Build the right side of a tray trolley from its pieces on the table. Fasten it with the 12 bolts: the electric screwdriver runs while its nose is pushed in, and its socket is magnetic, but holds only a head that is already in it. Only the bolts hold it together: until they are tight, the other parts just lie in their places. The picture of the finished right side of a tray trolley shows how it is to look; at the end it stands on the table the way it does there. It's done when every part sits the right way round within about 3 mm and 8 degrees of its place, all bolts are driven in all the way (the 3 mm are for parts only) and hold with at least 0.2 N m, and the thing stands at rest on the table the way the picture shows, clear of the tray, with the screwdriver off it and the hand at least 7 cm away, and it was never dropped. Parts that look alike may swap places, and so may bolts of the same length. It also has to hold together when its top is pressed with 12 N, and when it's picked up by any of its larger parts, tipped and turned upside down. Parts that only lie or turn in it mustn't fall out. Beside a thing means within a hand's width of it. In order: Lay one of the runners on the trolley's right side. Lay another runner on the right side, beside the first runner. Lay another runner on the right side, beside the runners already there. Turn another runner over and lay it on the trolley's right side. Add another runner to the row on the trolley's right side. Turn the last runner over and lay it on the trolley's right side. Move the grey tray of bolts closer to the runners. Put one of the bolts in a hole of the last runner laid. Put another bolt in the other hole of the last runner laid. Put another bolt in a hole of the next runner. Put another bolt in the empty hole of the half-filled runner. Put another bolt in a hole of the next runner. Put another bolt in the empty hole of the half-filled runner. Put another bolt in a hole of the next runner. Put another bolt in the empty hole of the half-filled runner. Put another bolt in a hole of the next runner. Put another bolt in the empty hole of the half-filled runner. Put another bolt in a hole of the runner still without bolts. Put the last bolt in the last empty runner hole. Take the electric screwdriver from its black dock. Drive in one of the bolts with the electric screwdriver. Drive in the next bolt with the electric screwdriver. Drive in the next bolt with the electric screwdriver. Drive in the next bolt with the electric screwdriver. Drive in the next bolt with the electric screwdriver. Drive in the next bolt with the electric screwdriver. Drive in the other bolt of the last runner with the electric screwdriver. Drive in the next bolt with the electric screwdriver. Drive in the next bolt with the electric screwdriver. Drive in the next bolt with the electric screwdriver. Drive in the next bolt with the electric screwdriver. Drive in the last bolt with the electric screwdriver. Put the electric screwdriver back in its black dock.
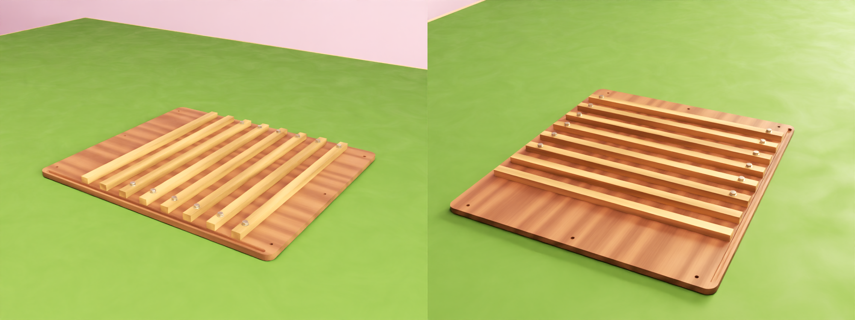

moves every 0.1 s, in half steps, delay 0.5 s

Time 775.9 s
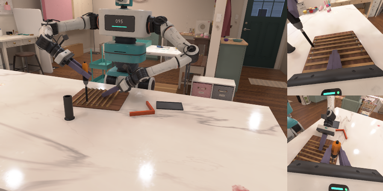C521 R434579521579562502502500400027e361528591 L445615546416553513516500599000e569552554

hold
hold
hold
hold
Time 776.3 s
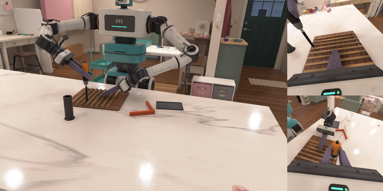C521 R434579521579562502502500400027e361528591 L445615546416553513516500599000e569552554

hold
hold
hold
hold
